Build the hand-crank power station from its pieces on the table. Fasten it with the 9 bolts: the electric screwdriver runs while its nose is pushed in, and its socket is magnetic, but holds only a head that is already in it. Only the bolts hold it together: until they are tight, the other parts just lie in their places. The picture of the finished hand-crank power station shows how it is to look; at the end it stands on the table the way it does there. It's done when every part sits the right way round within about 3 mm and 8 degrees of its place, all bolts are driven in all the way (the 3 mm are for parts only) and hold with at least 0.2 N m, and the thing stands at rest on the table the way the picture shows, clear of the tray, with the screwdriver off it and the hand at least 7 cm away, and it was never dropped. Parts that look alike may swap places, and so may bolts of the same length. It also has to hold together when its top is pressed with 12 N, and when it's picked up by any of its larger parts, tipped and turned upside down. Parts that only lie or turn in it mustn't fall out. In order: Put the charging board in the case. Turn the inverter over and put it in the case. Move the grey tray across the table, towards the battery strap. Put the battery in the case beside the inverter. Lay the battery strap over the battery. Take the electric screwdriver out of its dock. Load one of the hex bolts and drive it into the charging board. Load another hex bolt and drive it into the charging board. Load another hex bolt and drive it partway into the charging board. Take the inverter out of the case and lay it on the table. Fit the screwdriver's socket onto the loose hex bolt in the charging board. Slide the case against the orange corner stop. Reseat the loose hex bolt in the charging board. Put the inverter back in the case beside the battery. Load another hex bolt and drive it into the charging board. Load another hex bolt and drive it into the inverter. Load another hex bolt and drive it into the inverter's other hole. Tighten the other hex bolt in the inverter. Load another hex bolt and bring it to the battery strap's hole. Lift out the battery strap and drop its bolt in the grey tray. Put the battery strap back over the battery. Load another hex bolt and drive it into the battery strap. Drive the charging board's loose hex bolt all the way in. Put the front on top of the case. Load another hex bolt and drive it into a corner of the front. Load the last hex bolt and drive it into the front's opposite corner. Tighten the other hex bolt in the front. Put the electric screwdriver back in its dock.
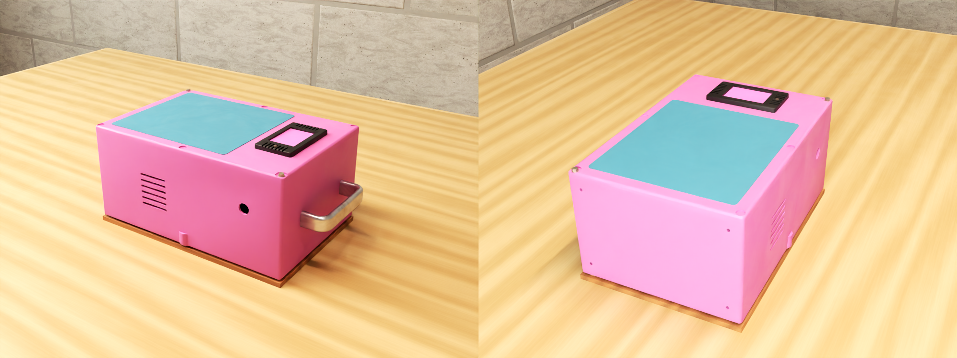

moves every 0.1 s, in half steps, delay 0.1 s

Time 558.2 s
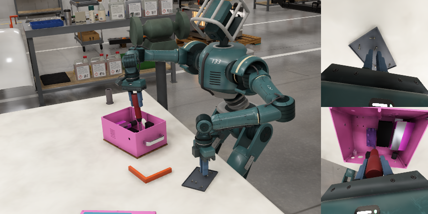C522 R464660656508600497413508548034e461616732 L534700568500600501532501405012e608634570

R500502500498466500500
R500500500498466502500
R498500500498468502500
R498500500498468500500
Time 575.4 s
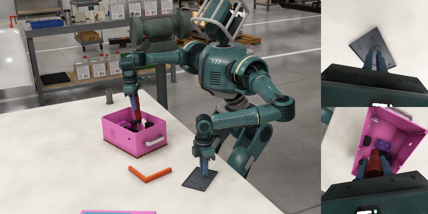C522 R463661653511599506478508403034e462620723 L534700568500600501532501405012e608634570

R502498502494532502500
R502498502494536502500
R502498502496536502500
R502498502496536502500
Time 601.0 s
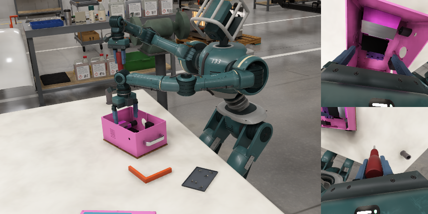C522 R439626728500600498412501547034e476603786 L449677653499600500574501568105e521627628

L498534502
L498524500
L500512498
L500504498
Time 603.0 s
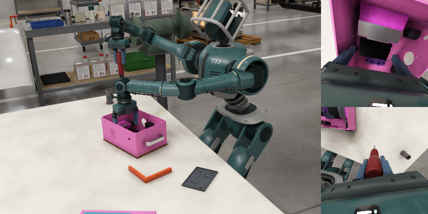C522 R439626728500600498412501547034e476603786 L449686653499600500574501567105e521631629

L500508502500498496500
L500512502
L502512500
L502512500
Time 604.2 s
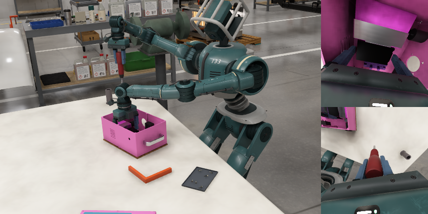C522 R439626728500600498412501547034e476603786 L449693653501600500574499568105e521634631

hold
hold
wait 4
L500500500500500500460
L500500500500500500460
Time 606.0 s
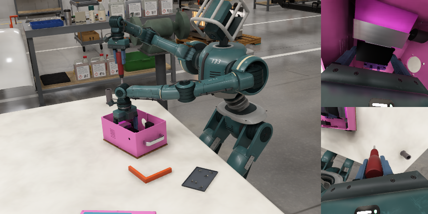C522 R439627728500600498412501547034e476603786 L449693653501600500574499568097e521634631

hold
L502494500
hold
L500494500
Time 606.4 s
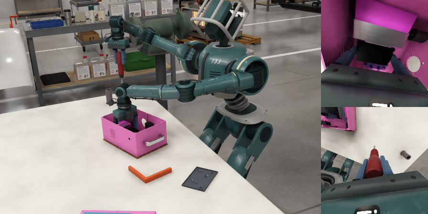C522 R439626728500600498412501547034e476603786 L449692653501600500574499568097e521634631

hold
hold
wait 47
L502494500
L502490500
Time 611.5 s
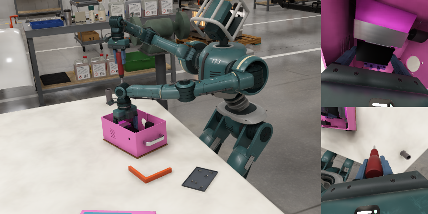C522 R439627728500600498412501547034e476603786 L449692653501600500574499568097e521634631

L500482498
L502472498
L502460500
L504448502
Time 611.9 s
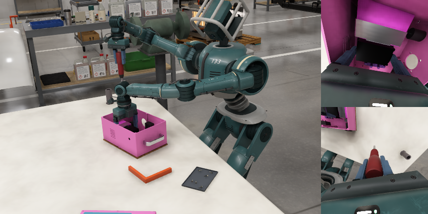C522 R439627728500600498412501547034e476603786 L449689653501600500574499568097e521632630

L504438502
L504434502
L504428500
L504420500
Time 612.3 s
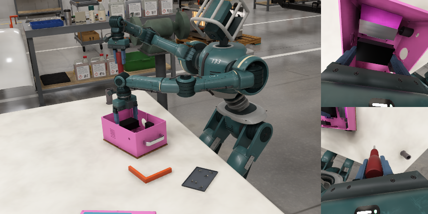C522 R439627728500600498412501547034e476603786 L450678653501600500574499568097e521626629

L512420494
L531428485
L549438472
L566452460
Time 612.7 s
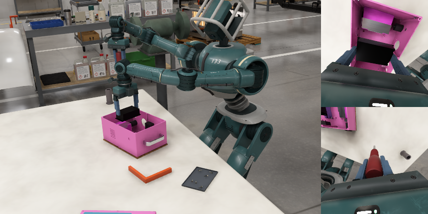C522 R439627728500600498412501547034e476603786 L453662652501600500574499568097e522619625

L578468455500500500500e546488402
L588484451e556486400
L594498449
L596506448500500498500e571486411
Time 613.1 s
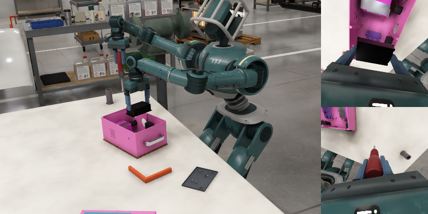C522 R439627728500600498412501547034e476603786 L468655643500600500574500568097e531616605

L596512446
L596516446
L596526450
L594534453500500498500
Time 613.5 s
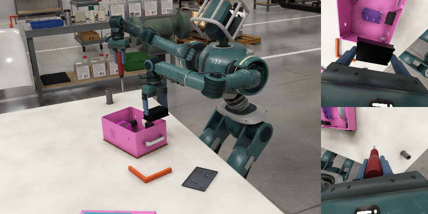C522 R439626728500600498412501547034e476604786 L489658632500600499574501568097e547615587

L592544453e584520447
L586552455
L578562459
L567572462
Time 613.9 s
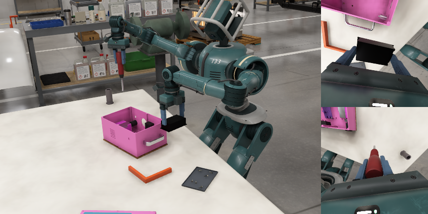C522 R439626728500600498412501547034e476603786 L507667622500600499574500568097e565620575

L555576468
L541576475
L529564483
L518546491
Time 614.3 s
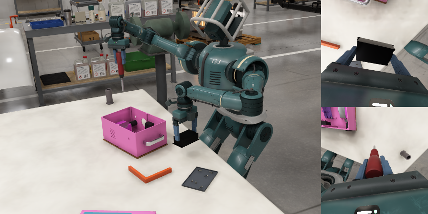C522 R439626728500600498412501547034e476603786 L519683615500600499574500568097e579628570

L508526494498500500500
hold
L500498500
hold
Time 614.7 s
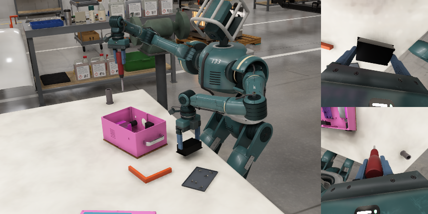C522 R439626728500600498412501547034e476603786 L522691614501600499574501567097e582631570

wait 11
L500498500
L500504502
L500510502
L502516500502498500500
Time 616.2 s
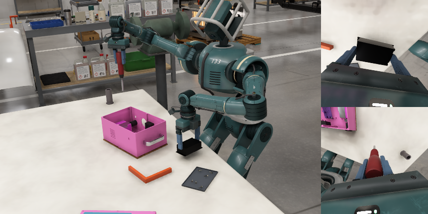C522 R439626728500600498412501547034e476603786 L522691614501600499574501567097e582632570

L500518500
L500516498
L500512500
L502508500
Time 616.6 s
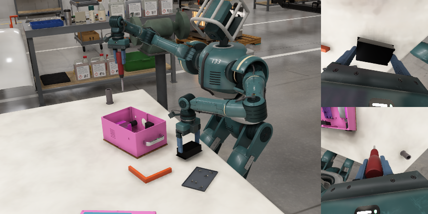C522 R439626728500600498412501547034e476603786 L521695614500600499573500568097e582633570

hold
L500498500
hold
hold
hold
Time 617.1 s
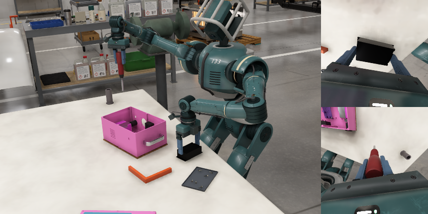C522 R439626728500600498412501547034e476603786 L522697614501600499573500568097e582634570

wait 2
L500498500
L502500500
L502502500
L502502500
L500502500
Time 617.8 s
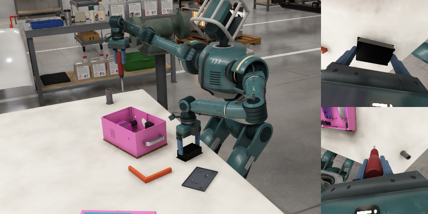C522 R439626728500600498412501547034e476603786 L522698614500600499573500568097e582634570

L500502500
hold
L500496500
hold
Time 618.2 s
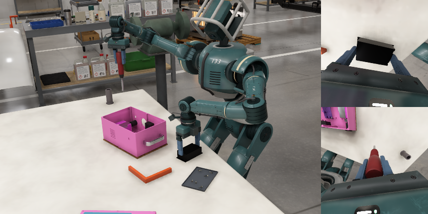C522 R439626728500600498412501547034e476603786 L522698614501600500573499568097e582635570

hold
hold
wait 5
L500500500500500500514
L500500500500500500508
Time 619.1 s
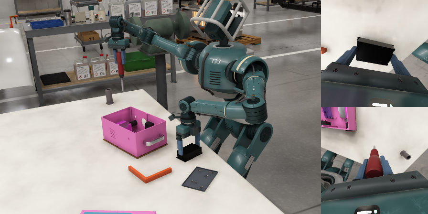C522 R439626728500600498412501547034e476603786 L522698614501600500573500568097e582635570

hold
hold
L502498500
L502494500
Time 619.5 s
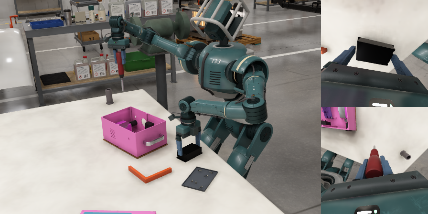C522 R439626728500600498412501547034e476603786 L522698614501600500573500568105e582635570

L500486500
L500474502
L500466502
L500466500
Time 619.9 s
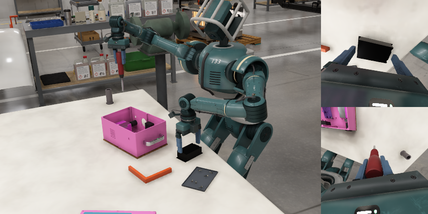C522 R439626728500600498412501547034e476603786 L522694614500600500573500568105e582633570

L498470498
L500478498
L500486498
L500494500
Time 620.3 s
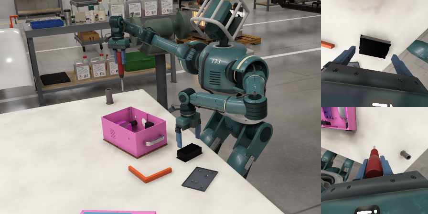C522 R439626728500600498412501547034e476603786 L522688614501600499573500568105e582631570

hold
hold
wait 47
L500496500500500500460
L494484504502500498460
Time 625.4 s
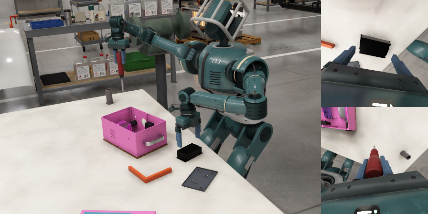C522 R439626728500600498412501547034e476603786 L522688614501600500573500568105e582631570

L484468509502502498460
L469450517502506496460
L457440528502508494460
L442438540504508494460
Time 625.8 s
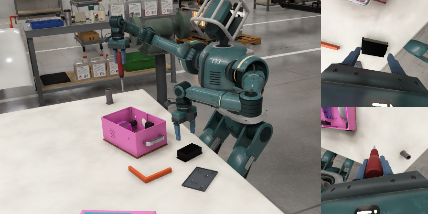C522 R439626728500600498412501547034e476603786 L517680616503600501575497566074e577628571

L432444548504510494460
L424454553504510494460
L422466555502508496462
L422474555502506496500e418478555
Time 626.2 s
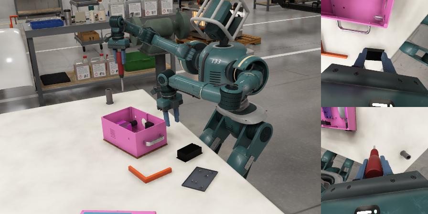C522 R439626728500600498412501547034e476603786 L502669626508600504579492561038e560624578

L420480553504506496500
L418486555504508496500
L414490557504508498500
L414494559504508498500
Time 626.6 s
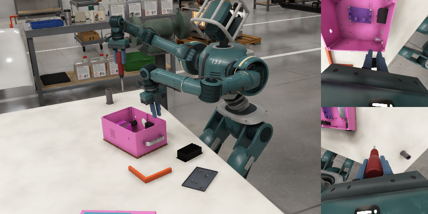C522 R439626728500600498412501547034e476604786 L485665638512599506582487556013e542620591

L416500557504508496500
L420508553504510496500
L430520547504510496500
L449536538504508496500
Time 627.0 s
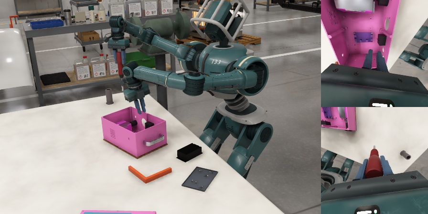C522 R439626728500600498412501547034e476604786 L467665650516598508585482550013e528619611

L471550527504506498500
L491562514
L504566506
L510564504
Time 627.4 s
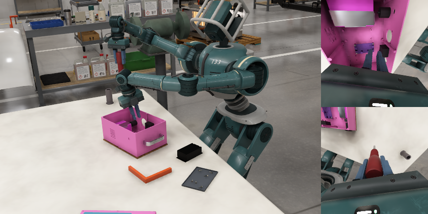C522 R439626728500600498412501547034e476604786 L462676655518598510586479547013e522624623

L510558506500500500500
L508550504
L508540502
L506528500
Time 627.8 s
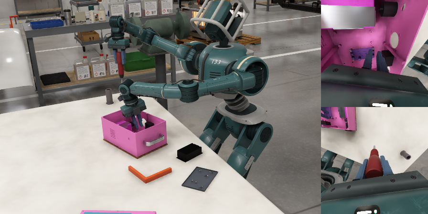C522 R439626728500600498412501547034e476604786 L464688656518598510586479547013e523631621

L502516498
hold
L500502500
hold
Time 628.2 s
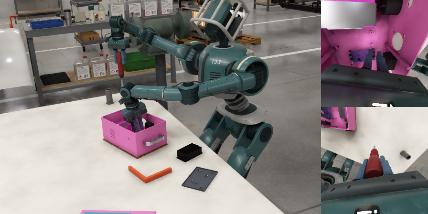C522 R439626728500600498412501547034e476604786 L465691656518598510586480547013e523633620

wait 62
L500504500
L502508500
L504514500500502500500
L504518500
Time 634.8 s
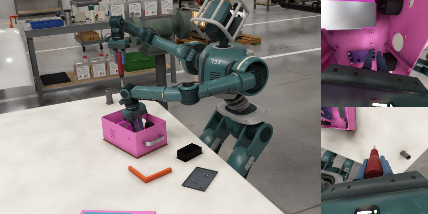C522 R439626728500600498412501547034e476604786 L465692656518598510586480547013e523633620

L502516500
L502512500
hold
hold
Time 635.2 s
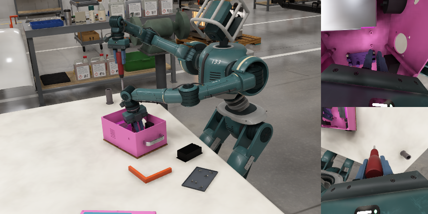C522 R439626728500600498412501547034e476604786 L466695656518598510586479546013e524635620

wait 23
L500502500
L500504500
L500506500
L502506500
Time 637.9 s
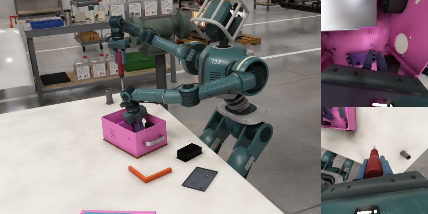C522 R439626728500600498412501547034e476604786 L465695656518598510586480546013e524635620

L502506502
L502506500
L502506500
L502504500
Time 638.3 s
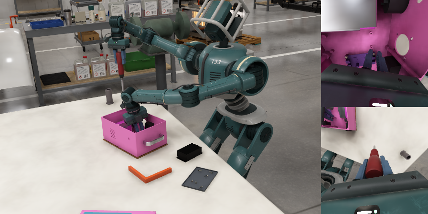C522 R439626728500600498412501547034e476604786 L466697657518598510586480546013e524636620

L500504502
L500504500
L500504500
hold
